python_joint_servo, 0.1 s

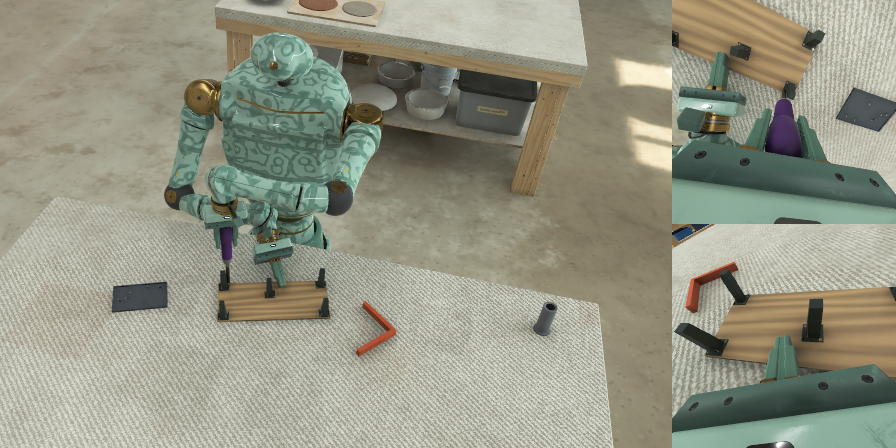R joints 37 14 -77 110 144 72 34, 434 94 22, 70 49 -52, 57 -82 0, 0. L joints 93 2 -80 86 -143 124 67, 469 -54 169, 1 1 -100, 47 -88 0, 35. Torso joints 256. Base. Camera 1794 445 1441, -76 -12 -65, -21 98 7
right.servo_j([0.648, 0.241, -1.338, 1.916, 2.510, 1.263, 0.592])
right.gripper.move(0.000)
left.servo_j([1.625, 0.036, -1.393, 1.500, -2.487, 2.156, 1.175])
left.gripper.move(0.035)
torso.move(0.256)
base.move(0.000, 0.000, 0.000)

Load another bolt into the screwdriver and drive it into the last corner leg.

right.servo_j([0.650, 0.241, -1.339, 1.907, 2.522, 1.265, 0.590])
left.servo_j([1.623, 0.036, -1.393, 1.498, -2.488, 2.153, 1.174])
left.gripper.move(0.025)
